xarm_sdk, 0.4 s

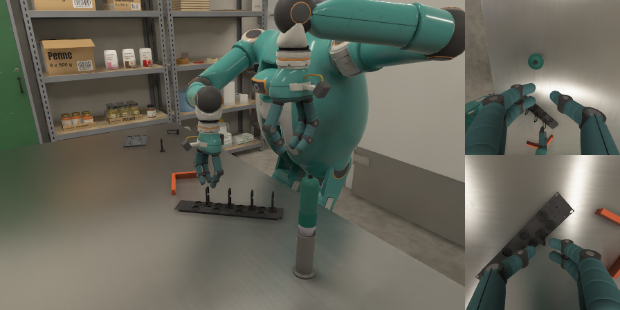R 443 114 842, 5 1 -100, 10 -100 -1, 20, tips 0 -19 145, 12 18 147, -12 18 147. L 425 433 1041, 0 0 -100, 100 0 0, 22, tips 0 20 145, 12 -19 147, -12 -18 146. Base. Camera 835 908 1259, -48 -80 -36, -86 52 -2
right.set_servo_cartesian([442.7, 114.1, 841.8, -179.5, -3.0, 5.6])
right.set_gripper_position(132)
right.move_thumb(0.0, -19.0, 145.5)
right.move_index(11.5, 17.8, 147.0)
right.move_middle(-11.5, 17.8, 146.6)
left.set_servo_cartesian([424.6, 433.5, 1040.8, 179.9, 0.1, 90.1])
left.set_gripper_position(147)
left.move_thumb(0.0, 20.3, 145.0)
left.move_index(11.5, -18.8, 146.6)
left.move_middle(-11.5, -18.4, 146.2)
base.move(0.0, 0.0, 0.0)

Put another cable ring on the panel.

right.set_servo_cartesian([410.5, 55.5, 863.9, -180.6, -3.5, 7.7])
right.set_gripper_position(148)
right.move_thumb(0.0, -20.3, 145.4)
right.move_index(11.5, 19.3, 147.0)
right.move_middle(-11.5, 19.2, 146.6)
left.set_servo_cartesian([424.6, 433.2, 1041.1, 179.9, 0.1, 90.1])
left.set_gripper_position(148)
left.move_thumb(0.0, 19.5, 145.0)
left.move_index(11.5, -18.6, 146.5)
left.move_middle(-11.5, -18.5, 146.2)
